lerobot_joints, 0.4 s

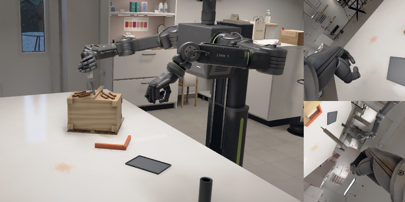R joints 64 53 -68 92 -32 32 28, 614 -123 300, 84 48 -25, -47 88 10, 0, tips 13 38 102, 17 47 104, 4 28 97, -11 39 103, -24 40 91. L joints 83 81 -79 106 80 -58 18, 520 383 272, 0 0 -100, -98 17 0, 4, tips 14 -28 90, 15 -51 92, 5 -37 62, -8 -34 56, -18 -33 50. Torso joints 731. Base. Camera 1152 1484 622, -47 -84 -26, -88 48 4
{"right_j1.pos": 63.8, "right_j2.pos": 53.2, "right_j3.pos": -67.9, "right_j4.pos": 92.2, "right_j5.pos": -31.8, "right_j6.pos": 31.9, "right_j7.pos": 27.8, "right_grip.pos": 0, "right_thumb_x.pos": 13.1, "right_thumb_y.pos": 38.3, "right_thumb_z.pos": 102.2, "right_index_x.pos": 16.9, "right_index_y.pos": 47.0, "right_index_z.pos": 104.4, "right_middle_x.pos": 4.4, "right_middle_y.pos": 28.1, "right_middle_z.pos": 97.2, "right_ring_x.pos": -10.5, "right_ring_y.pos": 39.1, "right_ring_z.pos": 102.6, "right_little_x.pos": -23.8, "right_little_y.pos": 39.8, "right_little_z.pos": 91.2, "left_j1.pos": 83.5, "left_j2.pos": 80.9, "left_j3.pos": -79.3, "left_j4.pos": 106.1, "left_j5.pos": 79.5, "left_j6.pos": -58.4, "left_j7.pos": 17.8, "left_grip.pos": 5, "left_thumb_x.pos": 14.2, "left_thumb_y.pos": -27.6, "left_thumb_z.pos": 90.2, "left_index_x.pos": 15.0, "left_index_y.pos": -51.2, "left_index_z.pos": 91.6, "left_middle_x.pos": 5.1, "left_middle_y.pos": -36.6, "left_middle_z.pos": 62.0, "left_ring_x.pos": -8.4, "left_ring_y.pos": -34.0, "left_ring_z.pos": 55.6, "left_little_x.pos": -18.1, "left_little_y.pos": -32.8, "left_little_z.pos": 50.1, "t1.pos": 730.8, "forward.pos": 0.0, "left.pos": 0.0, "turn_left.pos": 0.0}

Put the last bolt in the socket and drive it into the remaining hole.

{"right_j1.pos": 70.0, "right_j2.pos": 47.9, "right_j3.pos": -66.5, "right_j4.pos": 70.9, "right_j5.pos": -35.6, "right_j6.pos": 56.6, "right_j7.pos": 15.1, "right_grip.pos": 0, "right_thumb_x.pos": 11.0, "right_thumb_y.pos": 50.5, "right_thumb_z.pos": 97.3, "right_index_x.pos": 17.1, "right_index_y.pos": 38.8, "right_index_z.pos": 101.7, "right_middle_x.pos": 4.4, "right_middle_y.pos": 27.4, "right_middle_z.pos": 96.7, "right_ring_x.pos": -10.5, "right_ring_y.pos": 39.0, "right_ring_z.pos": 102.6, "right_little_x.pos": -23.2, "right_little_y.pos": 37.9, "right_little_z.pos": 90.3, "left_j1.pos": 83.5, "left_j2.pos": 81.0, "left_j3.pos": -79.3, "left_j4.pos": 106.1, "left_j5.pos": 79.5, "left_j6.pos": -58.4, "left_j7.pos": 17.8, "left_grip.pos": 4, "left_thumb_x.pos": 14.3, "left_thumb_y.pos": -27.4, "left_thumb_z.pos": 90.1, "left_index_x.pos": 14.9, "left_index_y.pos": -51.6, "left_index_z.pos": 91.6, "left_middle_x.pos": 4.8, "left_middle_y.pos": -36.1, "left_middle_z.pos": 61.8, "left_ring_x.pos": -8.4, "left_ring_y.pos": -34.0, "left_ring_z.pos": 55.6, "left_little_x.pos": -17.3, "left_little_y.pos": -32.3, "left_little_z.pos": 50.2, "t1.pos": 730.9, "forward.pos": 0.0, "left.pos": -0.2, "turn_left.pos": 0.0}
